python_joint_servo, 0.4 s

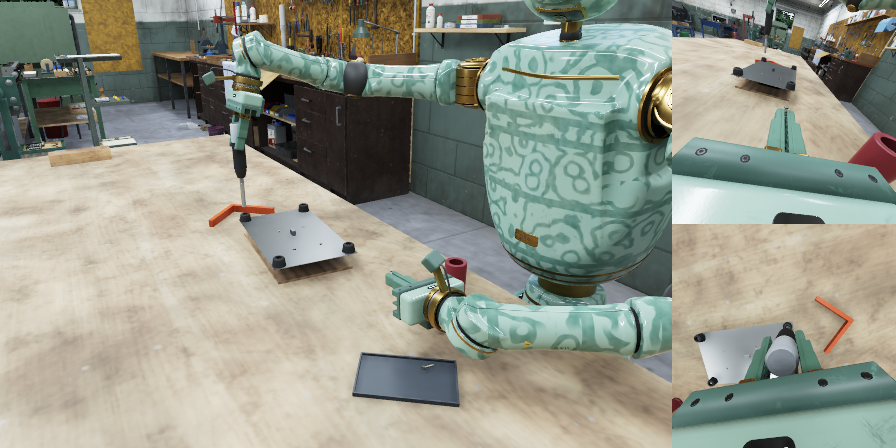R joints 99 60 -69 71 116 -112 46, 612 -480 995, 27 0 -96, 0 -100 0, 31. L joints 44 31 -51 85 145 -60 105, 499 10 828, 0 -100 -10, -100 0 0, 2. Torso joints 239. Base. Camera 958 655 1251, -44 -82 -37, -88 48 -2
right.servo_j([1.727, 1.043, -1.197, 1.240, 2.025, -1.951, 0.798])
right.gripper.move(0.031)
left.servo_j([0.776, 0.533, -0.892, 1.482, 2.537, -1.040, 1.839])
left.gripper.move(0.002)
torso.move(0.239)
base.move(0.000, 0.000, 0.000)

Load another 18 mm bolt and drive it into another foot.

right.servo_j([1.764, 1.045, -1.227, 1.408, 2.078, -2.007, 0.995])
right.gripper.move(0.000)
left.servo_j([0.775, 0.533, -0.891, 1.482, 2.538, -1.041, 1.838])
left.gripper.move(0.003)
